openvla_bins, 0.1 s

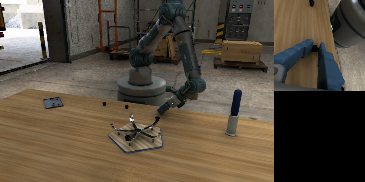R 138 99 1175, -54 49 68, 58 -37 73, 20. Base. Camera 1265, 1 -94 -34

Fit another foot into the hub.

128 127 127 128 128 128 0 128 128 128
